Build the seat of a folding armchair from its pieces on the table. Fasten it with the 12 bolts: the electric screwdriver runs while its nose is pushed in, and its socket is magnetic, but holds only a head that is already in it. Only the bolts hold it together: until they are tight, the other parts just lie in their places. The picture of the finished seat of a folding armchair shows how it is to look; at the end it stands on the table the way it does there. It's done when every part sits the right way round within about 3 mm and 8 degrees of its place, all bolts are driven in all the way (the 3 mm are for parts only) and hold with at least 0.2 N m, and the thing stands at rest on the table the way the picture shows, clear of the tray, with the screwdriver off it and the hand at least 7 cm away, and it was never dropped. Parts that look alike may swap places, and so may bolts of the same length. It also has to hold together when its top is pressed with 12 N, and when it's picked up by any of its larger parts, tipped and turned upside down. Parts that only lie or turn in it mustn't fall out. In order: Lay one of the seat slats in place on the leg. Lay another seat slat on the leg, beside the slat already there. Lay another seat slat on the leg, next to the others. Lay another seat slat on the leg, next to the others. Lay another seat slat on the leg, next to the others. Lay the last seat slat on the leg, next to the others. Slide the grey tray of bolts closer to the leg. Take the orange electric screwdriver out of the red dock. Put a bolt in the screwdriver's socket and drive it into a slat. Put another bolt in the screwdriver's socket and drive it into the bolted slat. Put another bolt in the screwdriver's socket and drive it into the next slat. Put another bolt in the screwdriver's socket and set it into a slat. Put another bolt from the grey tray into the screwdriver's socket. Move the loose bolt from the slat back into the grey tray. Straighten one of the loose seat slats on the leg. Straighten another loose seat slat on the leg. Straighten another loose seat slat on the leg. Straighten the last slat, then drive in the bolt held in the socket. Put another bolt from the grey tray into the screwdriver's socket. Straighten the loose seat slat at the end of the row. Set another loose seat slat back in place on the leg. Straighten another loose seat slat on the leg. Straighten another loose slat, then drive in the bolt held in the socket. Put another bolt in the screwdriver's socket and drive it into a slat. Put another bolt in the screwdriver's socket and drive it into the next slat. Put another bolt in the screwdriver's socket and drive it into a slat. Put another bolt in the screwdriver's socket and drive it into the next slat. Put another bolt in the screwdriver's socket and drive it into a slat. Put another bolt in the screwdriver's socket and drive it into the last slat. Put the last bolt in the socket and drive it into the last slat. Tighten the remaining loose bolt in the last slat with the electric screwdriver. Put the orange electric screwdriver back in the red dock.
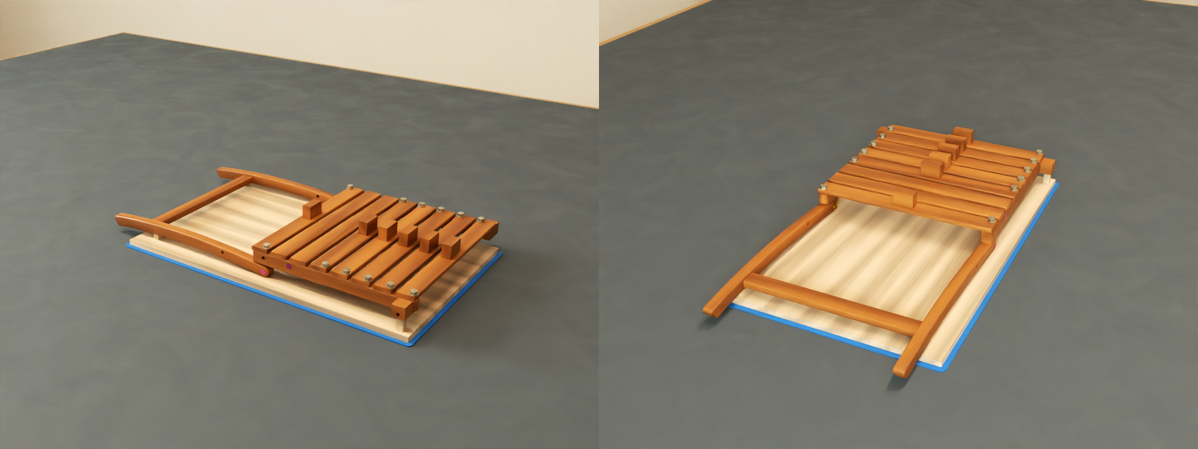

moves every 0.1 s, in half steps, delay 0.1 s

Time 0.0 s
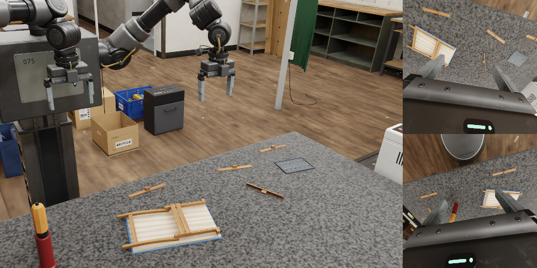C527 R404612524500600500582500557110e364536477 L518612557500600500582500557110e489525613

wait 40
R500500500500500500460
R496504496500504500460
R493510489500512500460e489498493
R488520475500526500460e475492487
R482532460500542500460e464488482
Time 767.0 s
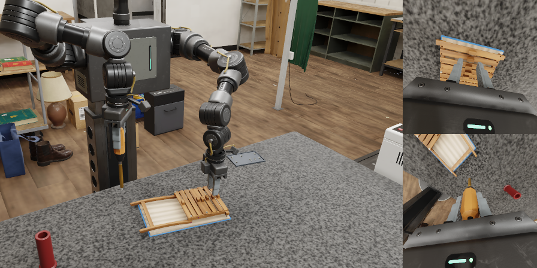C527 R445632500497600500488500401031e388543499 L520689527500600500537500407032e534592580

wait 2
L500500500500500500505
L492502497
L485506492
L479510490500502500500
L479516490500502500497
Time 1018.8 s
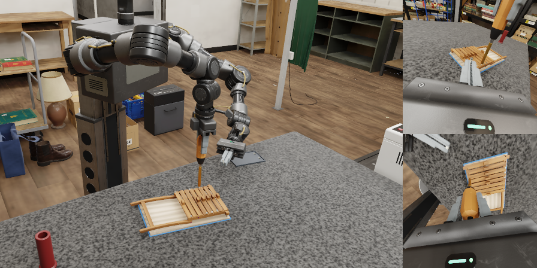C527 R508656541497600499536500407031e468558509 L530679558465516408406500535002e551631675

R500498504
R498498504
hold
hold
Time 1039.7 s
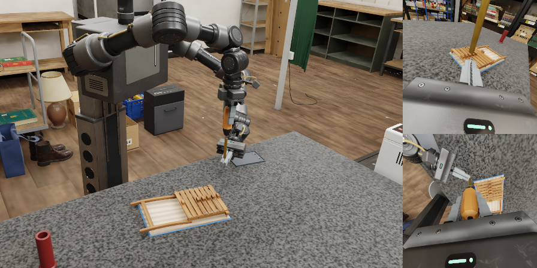C527 R531634558497600499536500407031e479546533 L530679558465516408406500535002e551631675

R498510504
R498508502
R498506500
R498504500
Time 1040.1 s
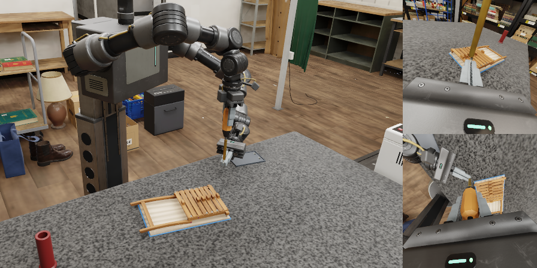C527 R531637558497600499536500407031e479548533 L530679558465516408406500535002e551631675

R500502504
R499500506
R498500504
R494500499
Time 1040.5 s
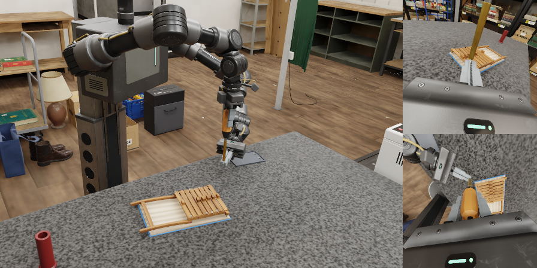C527 R531637559497600499536500407031e479548533 L530679558465516408406500535002e551631675

R496500496
R502498496
R504498500
R501500506
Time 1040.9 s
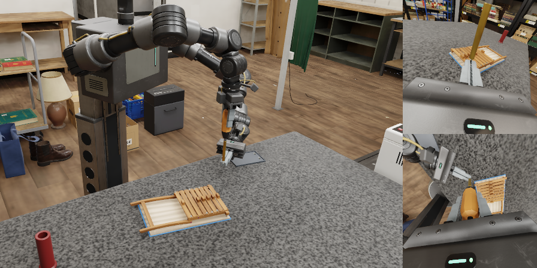C527 R531638558497600499536500407031e480548533 L530679558465516408406500535002e551631675

R498500504
R494500499
R496500496
R502500496
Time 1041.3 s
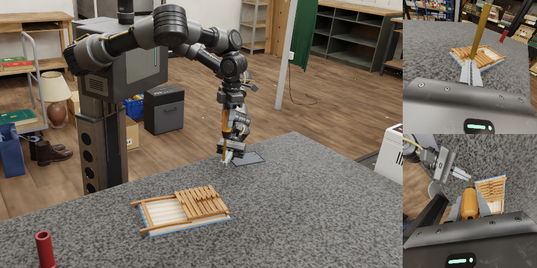C527 R530638558498600499536499407031e479548532 L530679558465517408406500535002e551631675

R504500502
R503500508 L500496502498500500500
hold
R498500500 L498496500
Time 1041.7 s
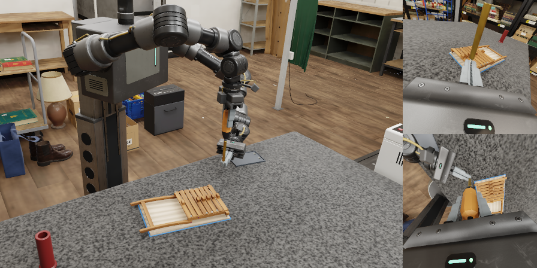C527 R531638559497600498536499407031e480548534 L530680558465516408406500535002e551631676

R499500492
R501502488
R503502490
hold
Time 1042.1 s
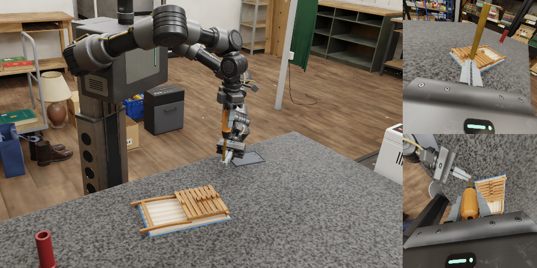C527 R531638558497600500536501407031e479549532 L530679558465517408406500535002e551631675

hold
hold
R500500498
hold
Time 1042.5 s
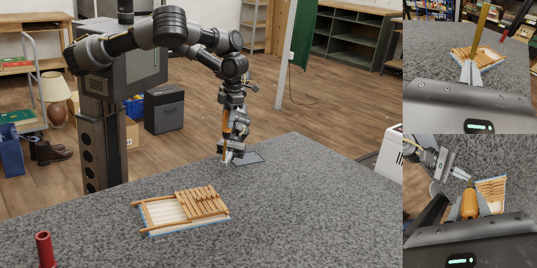C527 R531638558496600500536501407031e479549532 L530679558465517408406500535002e551631675

hold
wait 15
R500502500
R500502504
R497504506
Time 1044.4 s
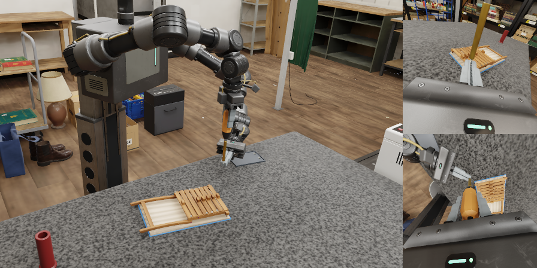C527 R531638558496600500536501407031e479549532 L530679558465517408406500535002e551631675

R497508506
R498512504
hold
L500494498494500501500
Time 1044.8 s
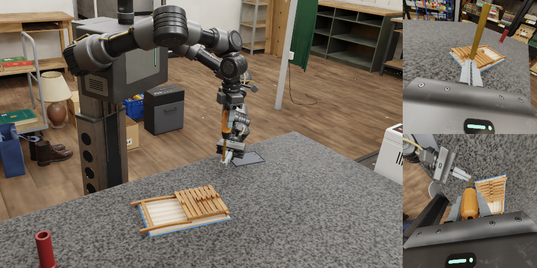C527 R530639558497600499536500407031e480549533 L530680558465517408406500535002e551631675

R500506500 L498492496485500507500
R498506500 L496490496479500508500
L496490496475500510500
L498492498479500506500
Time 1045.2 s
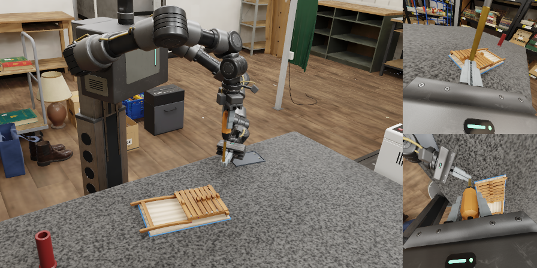C527 R530639558497600498536500407031e480549532 L530679557465507407407500536002e547637675

hold
R500502500 L500494500496498502500
R498496500 L498496500498500502505
R498494500
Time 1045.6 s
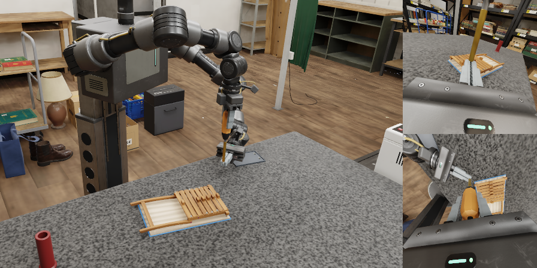C527 R530639558497600499536500407031e480549532 L530679557465500406406500535003e546640675

hold
L500498500500498500505
hold
L500498502500500500500
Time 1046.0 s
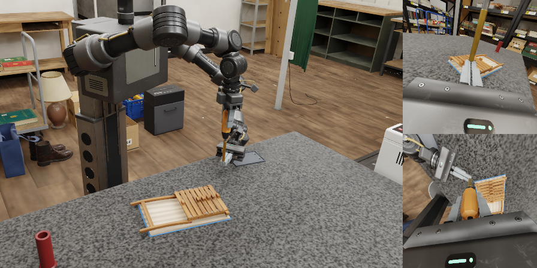C527 R530638558497600499536500407031e479548532 L530678557465500406406500535002e545640675

hold
hold
hold
hold
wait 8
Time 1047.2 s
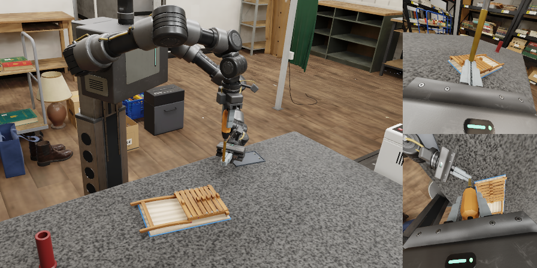C527 R530638558497600499536500407031e479549532 L530678557465500406406500535002e546640675

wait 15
L500498500500500500515
L500498500500500500510
hold
hold
R500492500 L499504506
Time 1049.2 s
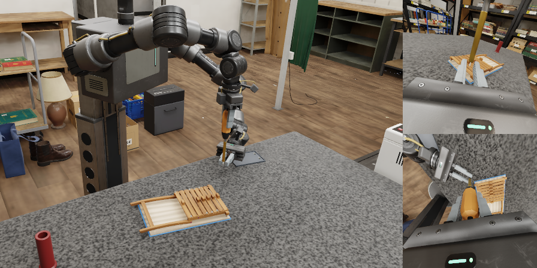C527 R530638558497600499536500407031e479549532 L530678557465500406406500535012e546639675

R500482500 L502506516
R500474496 L509508531502500500497
R499478486 L519510546508498497500
R497490468 L529512555523494492500
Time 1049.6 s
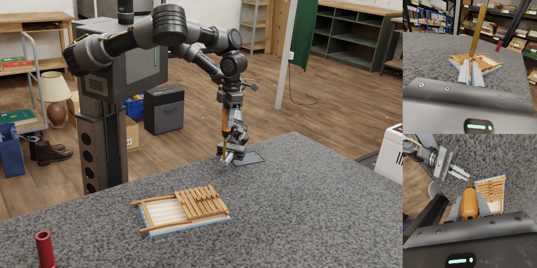C527 R530636558497600499536500407031e479547532 L531679560465500406406500535007e546639677

R495510447 L535510556542490486500
R493526429 L541508556554488481500
R490534417 L544506563564486480500e549380535
R491532411 L545508569566484483500
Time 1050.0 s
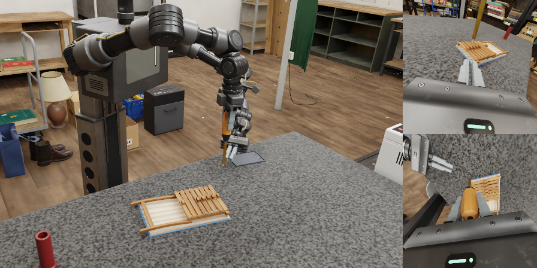C527 R530638546497600499536500407031e476549525 L539681573473531409404500528007e555620689

R489530406 L549506573568482483500
R487530406 L550512581568480487500
R487532408 L553514588567476489500e520400480
R487534414 L557520596567472493500
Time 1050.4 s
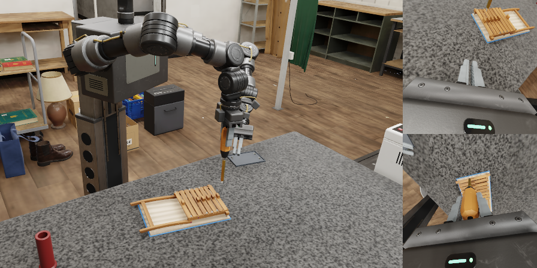C527 R528645528497600499536500407031e472554516 L548683588489570430401499515007e561600690

R488532424e485532464 L560522603565468496500
R492526443 L562524603560464500500
R495524465 L558526602556460504500
R500516482 L551528596552460505500
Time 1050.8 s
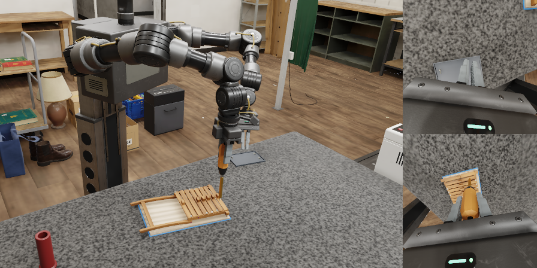C527 R526652514497600499536500407031e470560510 L560688608502593464400499492007e562588684

R501506494 L550526585547464509500
L543524573539468510500
L531524553529476509500
L517526534519484506500
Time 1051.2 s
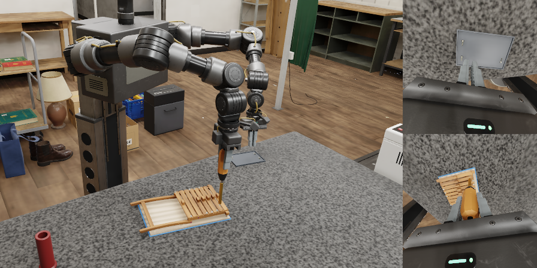C527 R526654512497600499536500407031e470560510 L569693624502600493405499468007e562588678

L506528517
L499524506
L498514500
hold
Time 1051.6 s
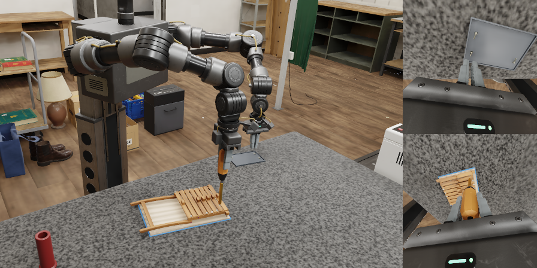C527 R526653512497600499536500407031e470560510 L570697628500600499407499464007e562590676

hold
hold
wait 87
R500498500 L500502500
R504500496 L500508496
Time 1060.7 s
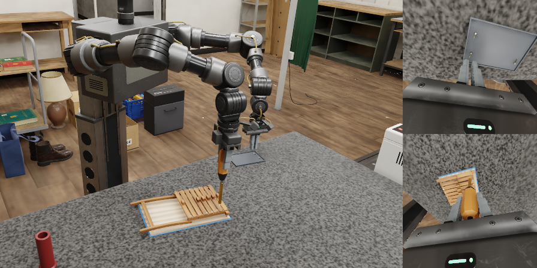C527 R526653512497600499536500407031e470560510 L570698627500600499407500464007e562591676

R511504491 L503514494
R513506487 L502518496e498508484
R511508489e509512507 L502518498
R507506495 L500514498
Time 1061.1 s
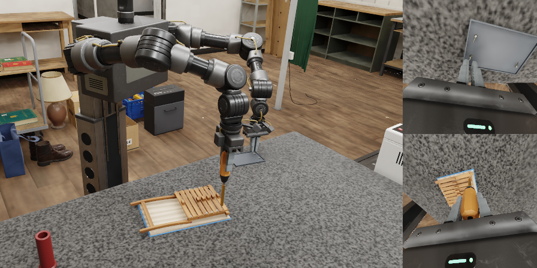C527 R528655510497600499536500407031e472561511 L571701626500600499407499464007e561593674

R502506500 L500510500
R500496500 L500500498
L498502498
R496500500 L498504498
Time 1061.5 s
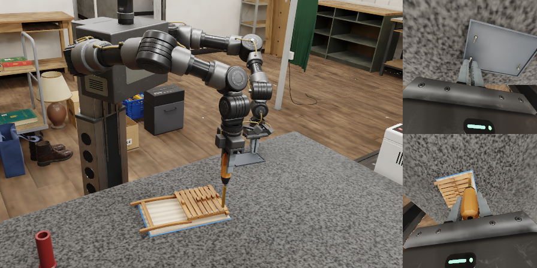C527 R528656510497600499536500407031e472563511 L571703626500600499407499464007e561594673

L498506500
R498498498
R502496498
Re502510498
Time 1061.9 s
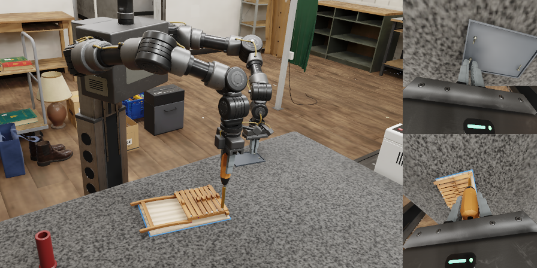C527 R528656510497600499536500407031e472563511 L570703626500600499407500464007e561595673

hold
R500498502
hold
R498498504
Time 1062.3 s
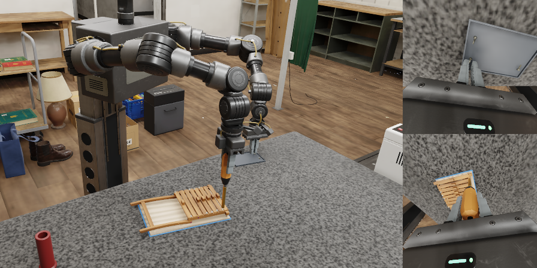C527 R528656510497600498536500407031e472564511 L570703626500600499407500464007e561595673

R496498502
R496498500
R498500496
R502500496
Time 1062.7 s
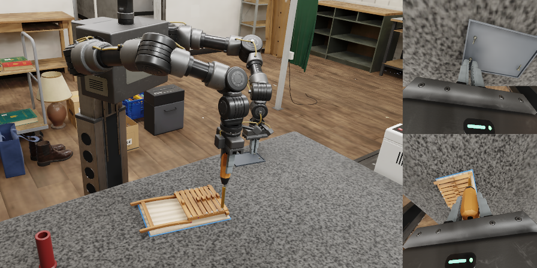C527 R528656510497600499536500407031e472564510 L570703626500600499407500464007e561595673

R504498500
hold
R500498504
R497498506
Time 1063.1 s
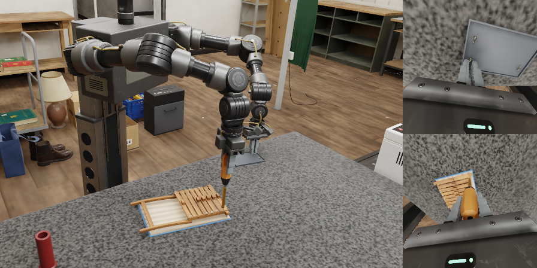C527 R529656510497600499536500407031e472565511 L570703626500600499407500464007e561595673

hold
R498498502
R496498498
R498498496
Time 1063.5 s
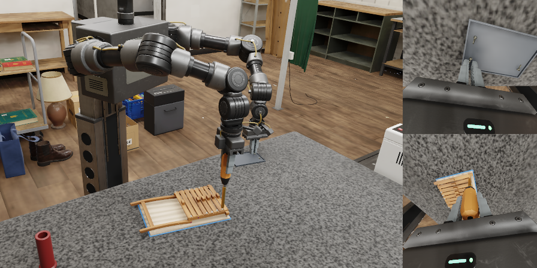C527 R528656510497600499536500407031e472565511 L570703626500600499407500464007e561595673

R499496494
R500496498
R502498500
R502498504
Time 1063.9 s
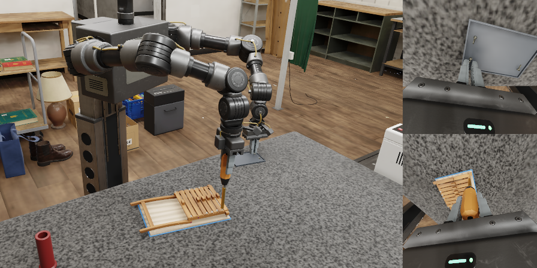C527 R528656510497600499536500407031e472565511 L570703626500600499407500464007e561595673

R498498504
hold
hold
hold
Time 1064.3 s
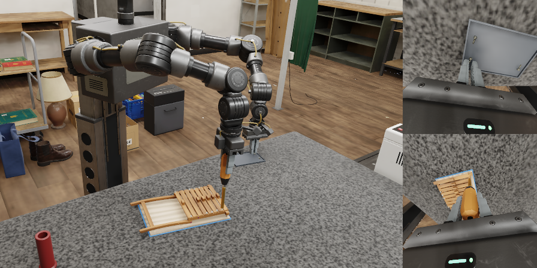C527 R528656510497600499536500407031e472565510 L570703626500600499407500464007e561595673

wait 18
L500500500500500500497
R500500502
R502502502
hold
hold
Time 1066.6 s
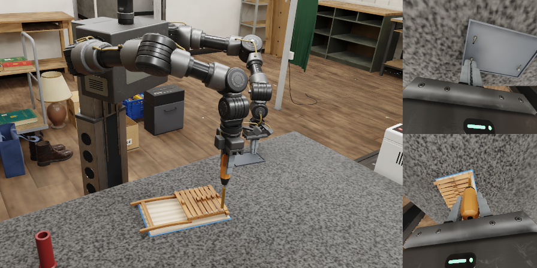C527 R528657510497600499536500407031e472565511 L570703626500600499407500464002e561595673

L500500500500500500497
hold
hold
L498500500500500500505
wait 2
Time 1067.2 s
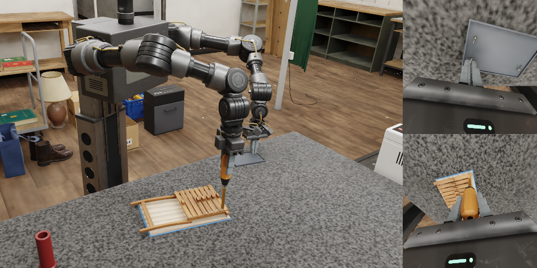C527 R528657510497600499536500407031e472565511 L570703626500600500407500464002e561595673

hold
hold
hold
hold
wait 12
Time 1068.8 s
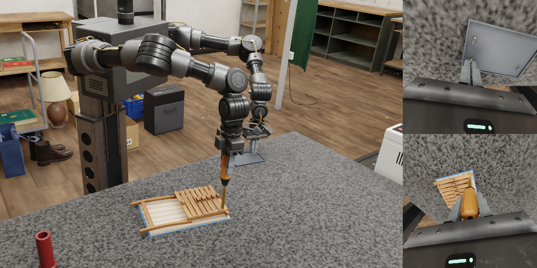C527 R528657510497600499536500407031e472565511 L570703626500600499407500464002e561595673

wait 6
L500498500
R498500500 L500486502
L498472498
R498502500 L493458489496504498500e503466506
L484452474490510497500
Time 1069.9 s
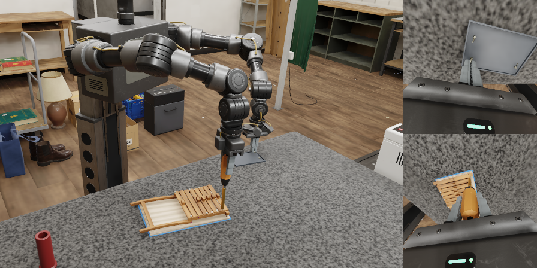C527 R528657510497600499536500407031e472565510 L570700626500600499407500464002e561593674

L473456449481520494500
R500498502 L463464428471528493500
L452470415463534492500
R500498504 L447468410458536494500
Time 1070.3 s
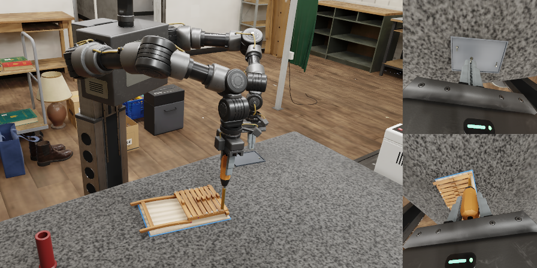C527 R528657510497600498536500407031e472566511 L563691612503598480402500482002e562588677

R498498502 L443468406454536497500e502512522
L439470403452536499500
R498498498 L438474397445534503500
L438478393441532506500
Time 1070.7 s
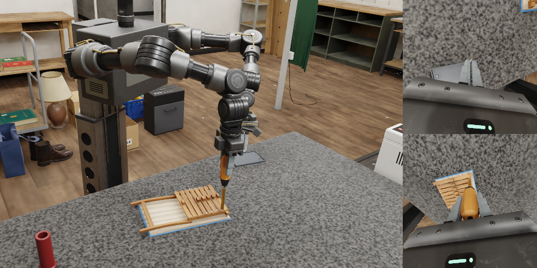C527 R528657510497600498536499407031e471566510 L553686595498589454400500503002e562590679

R500498498 L440482395435528510500
R502498500 L444484400431526511500e482596514
R502498502 L443488404428522515500
R500500504 L445490410430518517500
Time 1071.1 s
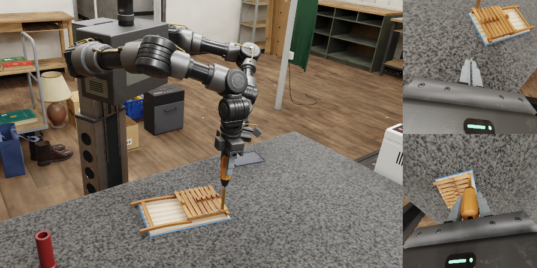C527 R529657510497600499536500407031e472565511 L540681572479556420403499525002e559610682

R496502504 L448494422438516518500
R496500502 L458490435446512517500
R496500498 L470492457463508512500
R496500496 L481498474477506508500
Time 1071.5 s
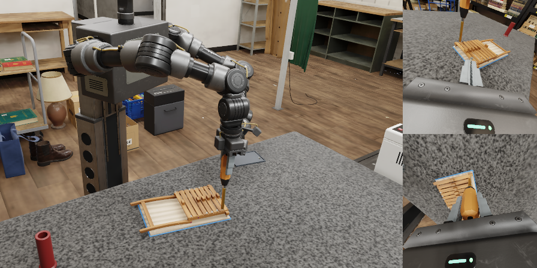C527 R528657510498600499536500407031e472565510 L532680559467521408406500534002e552629677

R498500498 L491500487487502505500
R502500500 L496500496
hold
hold
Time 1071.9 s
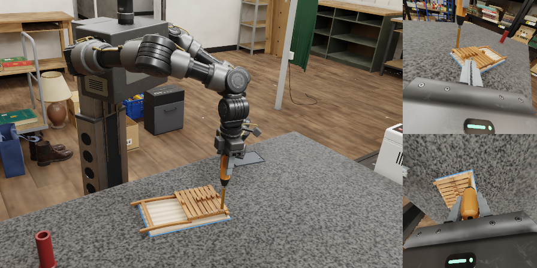C527 R528657510497600499536500407031e472565510 L531680557466516407406500535002e550632675

hold
hold
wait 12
R500498500
hold
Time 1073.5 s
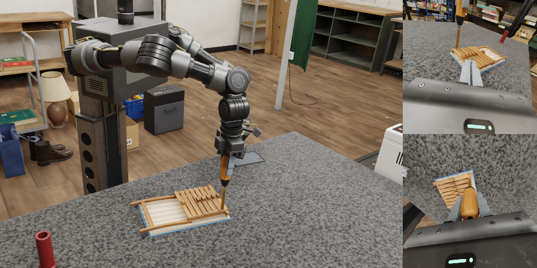C527 R528657510497600499536500407031e472566511 L531680557466516407406500535002e550632675

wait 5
R500504500
R500508502
R500510502
R500508502
R500508502
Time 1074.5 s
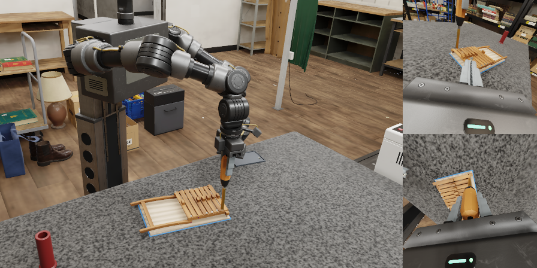C527 R528658510497600498536499407031e472566511 L530680558466516407406500535002e550632675

R498508502
R498508500
hold
R500508498
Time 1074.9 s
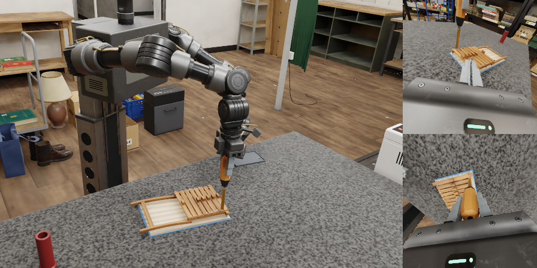C527 R528658510497600498536499407031e472566510 L530680558466516407406500535002e550632675

R502506500
hold
R500506502
hold
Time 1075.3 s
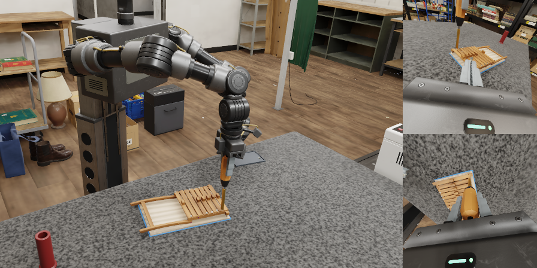C527 R528658510497600498536499407031e473566511 L530680558466516407406500535002e550632675

R498508500
hold
hold
R500506500
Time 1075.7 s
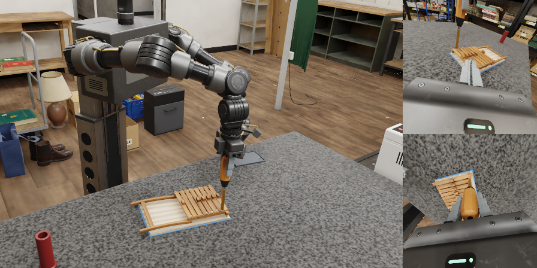C527 R528658510497600498536499407031e472566511 L530680558466516407406500535002e550632675

hold
hold
hold
hold
